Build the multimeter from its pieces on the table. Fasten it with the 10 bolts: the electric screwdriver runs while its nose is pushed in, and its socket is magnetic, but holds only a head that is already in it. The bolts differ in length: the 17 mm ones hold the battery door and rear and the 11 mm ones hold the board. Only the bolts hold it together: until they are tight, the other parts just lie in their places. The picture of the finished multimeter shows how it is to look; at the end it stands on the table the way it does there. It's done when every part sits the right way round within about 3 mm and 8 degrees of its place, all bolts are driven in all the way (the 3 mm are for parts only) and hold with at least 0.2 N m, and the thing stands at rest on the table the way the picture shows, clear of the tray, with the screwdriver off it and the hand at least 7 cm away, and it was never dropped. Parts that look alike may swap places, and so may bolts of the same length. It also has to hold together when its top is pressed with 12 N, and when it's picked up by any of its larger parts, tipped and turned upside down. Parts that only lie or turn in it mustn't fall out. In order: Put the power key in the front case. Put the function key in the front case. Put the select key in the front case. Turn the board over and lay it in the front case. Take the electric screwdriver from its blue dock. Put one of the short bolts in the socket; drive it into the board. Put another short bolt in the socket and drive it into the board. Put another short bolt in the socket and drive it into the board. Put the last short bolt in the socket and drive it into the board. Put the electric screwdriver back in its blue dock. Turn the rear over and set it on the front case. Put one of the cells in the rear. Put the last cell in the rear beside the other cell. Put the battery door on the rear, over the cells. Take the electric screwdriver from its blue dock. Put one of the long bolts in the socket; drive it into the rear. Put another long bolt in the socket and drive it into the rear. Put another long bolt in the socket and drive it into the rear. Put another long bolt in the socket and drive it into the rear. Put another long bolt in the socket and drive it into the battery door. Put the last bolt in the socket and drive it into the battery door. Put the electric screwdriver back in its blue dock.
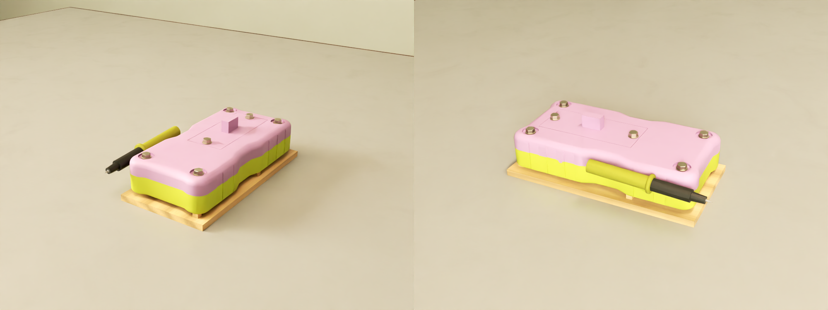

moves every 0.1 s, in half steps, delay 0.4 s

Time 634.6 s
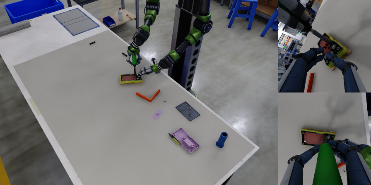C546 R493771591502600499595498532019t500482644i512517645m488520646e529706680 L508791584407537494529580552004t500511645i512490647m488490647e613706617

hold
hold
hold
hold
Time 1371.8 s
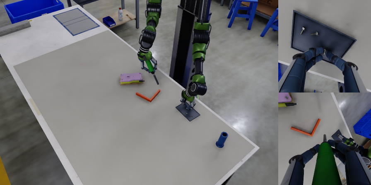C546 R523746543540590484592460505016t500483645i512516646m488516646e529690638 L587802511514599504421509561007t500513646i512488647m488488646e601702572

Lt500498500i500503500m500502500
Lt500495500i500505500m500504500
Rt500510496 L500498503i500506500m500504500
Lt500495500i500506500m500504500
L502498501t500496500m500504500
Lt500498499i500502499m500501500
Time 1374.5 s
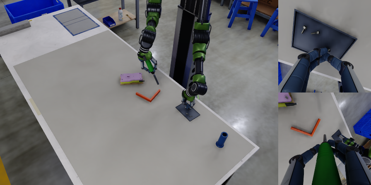C546 R523746543540590484592460505016t500483645i512516646m488516646e529690638 L587801512514599504421509561000t500501643i512499645m488499644e601702574

hold
Rm500490497
hold
hold
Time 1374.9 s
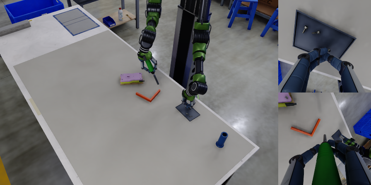C546 R523746543540590484592460505016t500483645i512516646m488516646e529690638 L587800511514599504421509561000t500501643i512499645m488499644e601702574

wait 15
Rm500490496
hold
hold
hold
hold
hold
hold
Rt500516493i500490496m500486494 L499492504
Rt500522490i500486494m500482492 L498482506500500503500
Ri500485494m500481492 L489470511497498510500
Rt500523489m500480491 L474460520491494524500
Ri500485494 L454458535485490542500
L436462549478486557500
L426468559474484569500
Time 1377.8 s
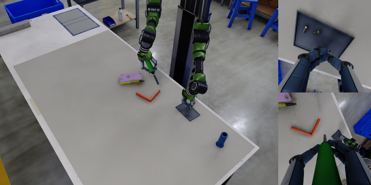C546 R523746542540590484592460505015t500484645i512515646m488516646e529690638 L587798512513599504421508561000t500501643i512499645m488499644e601703576

L422470561473482573500
L420474560472480575500
L418476555472480575500
L417480554471480576500
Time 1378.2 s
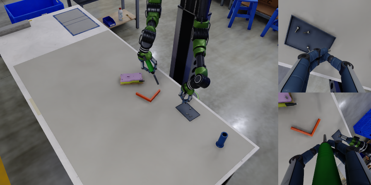C546 R523746543540590484592460505015t500484645i512515646m488516646e529690638 L576792519484598493417490555000t500501643i512500645m488499644e603706593

L417480554472482577500
L417480554472482575500
L418478555473482573500
L431480550476482563500
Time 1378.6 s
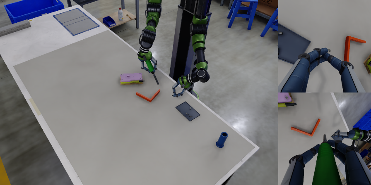C546 R523746543540590484592460505015t500484645i512515646m488516646e529690638 L561787528445580475422462550000t500501643i512500645m488499644e604707608

L448484541482486549500
L468488528488492531500
L483494515
hold
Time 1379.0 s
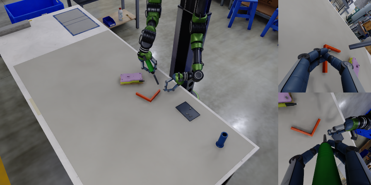C546 R523746543540590484592460505015t500484645i512515646m488516646e529690638 L546783537421545458439439550000t500501643i512500645m488499644e604707611

L499498504500500503500
hold
hold
hold
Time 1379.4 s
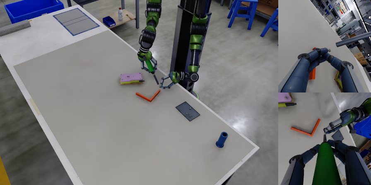C546 R523746543540590484592460505015t500484645i512515646m488516646e529690638 L542782540417531453446434552000t500501643i512500645m488499644e604707609

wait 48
R502500507
R504506508
R507514511
R509516512
R509512512
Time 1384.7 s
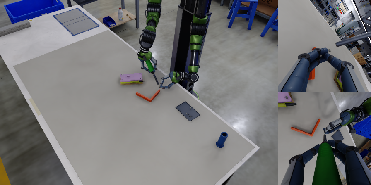C546 R523746543540590484592460505015t500484645i512515646m488516646e529690638 L542782540417531453446433551000t500501643i512500645m488499644e604707608

hold
hold
hold
hold
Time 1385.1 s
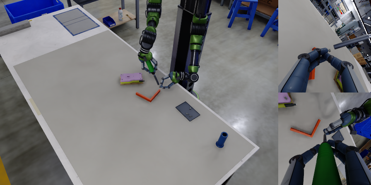C546 R524749544540590484592460505015t500484645i512515646m488516646e530691640 L542782540417531453446433551000t500501643i512500645m488499644e604707608

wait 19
R500498503
R503500502
R504502501
R506504502
hold
R505502504
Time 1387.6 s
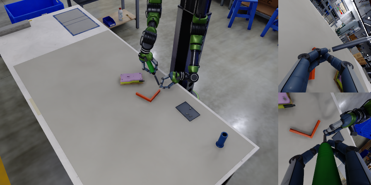C546 R525750544540590484592460505015t500484645i512515646m488516646e530691640 L542782540417531453446433551000t500501643i512500645m488499644e604707608

R503500502504512498500
R503500502512532494500
R502500504522550492500 Lt500477484
R502500504526560490500
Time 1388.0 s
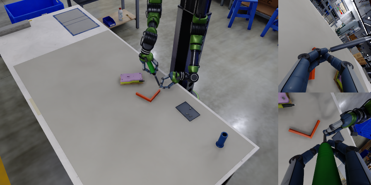C546 R526750544540590484592460505015t500484645i512515646m488516646e530691640 L542782540417531453446433551000t500501643i512500645m488499644e604707608

R502500504526560490500
R503500502524558489500
R503498502515534494500
R503498502500494500500m500479491
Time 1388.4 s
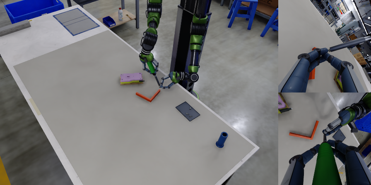C546 R526751544540590483589458484014t500484645i512515646m488516646e530688635 L542782540417531453446433551000t500501643i512500645m488499644e604707608

R503500505484460508500 L500496503
R502500507477442510500
R499500507473438512500
R498500503473436512500
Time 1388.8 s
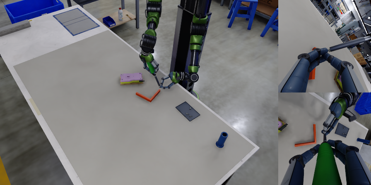C546 R526751544540590482578457454014t500484645i512515646m488516646e529685631 L542782540417531453446433551000t500501643i512500645m488499644e604707608

R499500502473436512500
R500500500473434512500
R502500501473436512500
R502498501471436511500
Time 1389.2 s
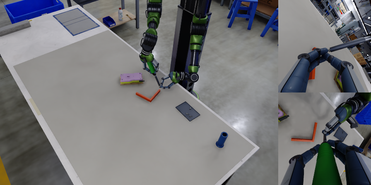C546 R526750544540590483590458487014t500484645i512515646m488516646e530690638 L542782540417531453446433551000t500501643i512500645m488499644e604707608

R503498502474440510500
R500500503475444509500
R500500503485470506500
R500500503501508498500
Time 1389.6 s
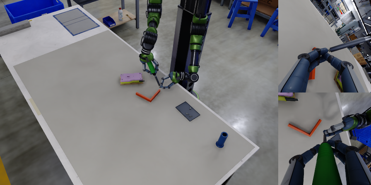C546 R526751544539591485590466529014t500484645i512515646m488516646e530694644 L542782540417531453446433551000t500501643i512500645m488499644e604707608

R500498503516542492500
R500498503524558489500
R502500504526562490500
R502500504526562490500
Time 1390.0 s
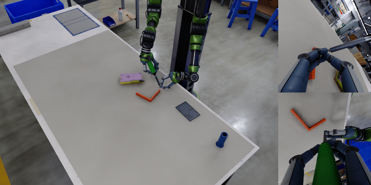C546 R526751544539591484579475556014t500484645i512515646m488516646e530696648 L542782540417531453446433551000t500501643i512500645m488499644e604707608

R502498504522550492500
R502500504514530495500
hold
hold
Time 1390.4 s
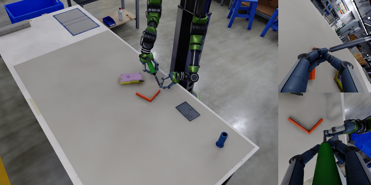C546 R526751544540590484590464524014t500484645i512515646m488516646e530693642 L542782540417531453446433551000t500501643i512500645m488499644e604707608

hold
hold
hold
hold
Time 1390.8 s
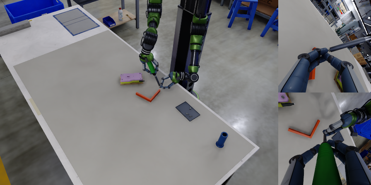C546 R526751544540590483592461505014t500484645i512515646m488516646e530692640 L542782540417531453446433551000t500501643i512500645m488499644e604707608

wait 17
R499498504
R498496506
R498494506
R498494506
hold
hold
R502498501
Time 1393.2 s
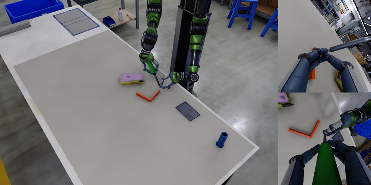C546 R526750544540590483592461505014t500484645i512515646m488516646e530692640 L542781540417531453446433551000t500501643i512500645m488499644e604707608

R502500501497494500500
R502500501489476504500 L500498503
R502498501481456508500
R500498503476442511500
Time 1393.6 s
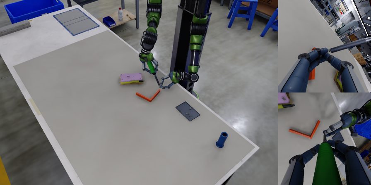C546 R525750544540590484592461505014t500484645i512515646m488516646e530692640 L542781540417531453446433551000t500501643i512500645m488499644e604707608

R500498503474438510500
R502498501474442510500
R503498500481456508500
R504498501496494502500
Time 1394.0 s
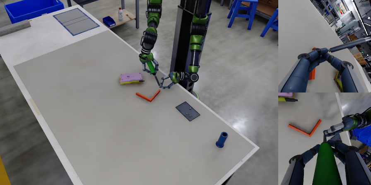C546 R526750544539591484590466527014t500484645i512515646m488516646e530694643 L542782540417531453446433551000t500501643i512500645m488499644e604707608

R503498502512530494500
R502500504521554489500
R501500506524562489500
R499500504527564488500
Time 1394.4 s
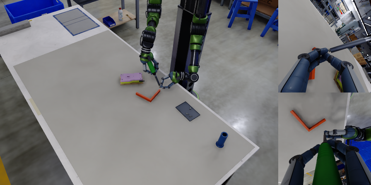C546 R526750544539591485580474554014t500484645i512515646m488516646e530696647 L542782540417531453446433551000t500501643i512500645m488499644e604707608

R499500504529566489500
R500500503529564489500
R503500502529564489500
R503498502529564489500
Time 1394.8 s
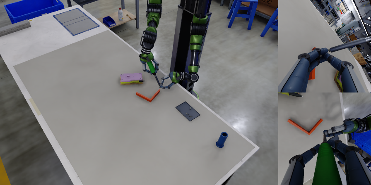C546 R526751544540590483591463520014t500484645i512515646m488516646e530693643 L542782540417531453446433551000t500501643i512500645m488499644e604707608

R503498505526562490500
R504500508525558491500
R504500508518542494500
R501500506503506500500
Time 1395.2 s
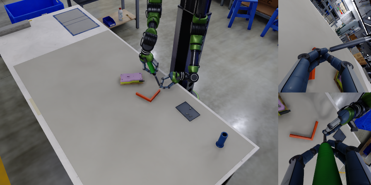C546 R526751544540590483588457479014t500484645i512515646m488516646e529688635 L542782540417531453446433551000t500501643i512500645m488499644e604707608

R498500503488470506500
R499500502478446508500
R500498500476438511500
R502496501474438510500
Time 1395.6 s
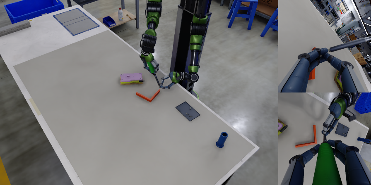C546 R526750544539590482577457453014t500484645i512515646m488516646e529685632 L542782540417531453446433551000t500501643i512500645m488499644e604707608

R502496501477446510500
R502498501485464506500
hold
R502498501497496500500
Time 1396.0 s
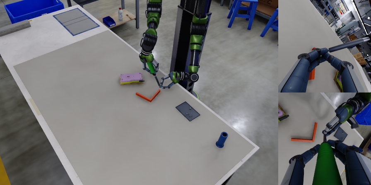C546 R526751544540590484590458488014t500484645i512515646m488516646e530689637 L542781540417531453446433551000t500501643i512500644m488499644e604707608

hold
hold
hold
hold
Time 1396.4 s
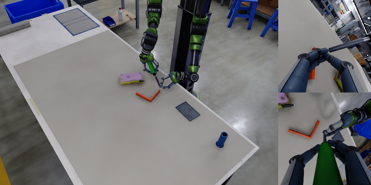C546 R526751544540590484592461505014t500484645i512515646m488516646e530691639 L542781540417531453446433551000t500501643i512500644m488499644e604707608

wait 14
Lt500479486i500517490m500515491
Lt500484490i500513493m500511494
Lt500489494i500509496m500507496
Lt500492496i500506497m500505498
Lt500494497i500505498m500504498
Lt500496498i500503499m500503499
L500500503t500497499m500503499
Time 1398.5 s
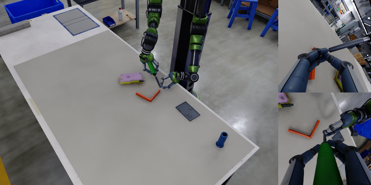C546 R526751544540590484592461504014t500484645i512515646m488516646e530691639 L542781540417531453446433551000t500501643i512500644m488498645e604707608

L502502501i500502499m500502499
L502506501t500498499
L503510500i500501500
L504516498t500498499m500502499
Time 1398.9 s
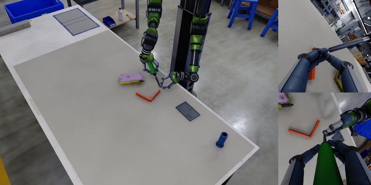C546 R526751544540590484592461504014t500484645i512515646m488516646e530691639 L542781540417531453446433551000t500502643i512499645m488496645e604707608

L508516499
L510514500
L507508501t500498500
R499496504 L504504501t500499500
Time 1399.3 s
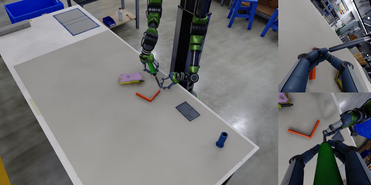C546 R526751544540590484592461504014t500484645i512515646m488516646e530691639 L542783540417531453446433551000t500502644i512499645m488496646e604707606

Li500500499m500501500
Li500499500
hold
hold
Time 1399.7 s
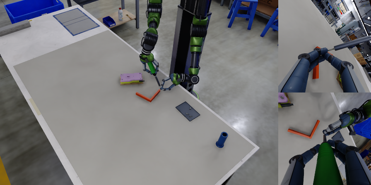C546 R526751544540590484592460505014t500484645i512515646m488516646e530691639 L543785539417531453446433551000t500502644i512499645m488496646e604707602

Li500501500
hold
hold
hold
Li500499500
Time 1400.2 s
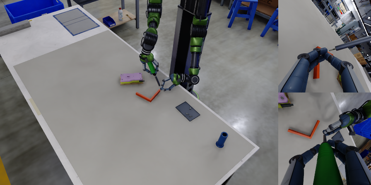C546 R526751544540590484592460505014t500484645i512515646m488516646e530691640 L544785539417531453446433551000t500502644i512499646m488495646e604707602

Li500499500
Li500500499
Li500501500
Rm500479490 Lm500502499
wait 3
Lt500499500
Lt500499500
Lt500499500m500501500
Lt500501500i500499500
hold
hold
Lt500499500i500501500m500502499
Lt500498500
hold
Lt500501500i500499500m500501500
hold
Lm500501500
Lt500499500m500502499
Li500501500
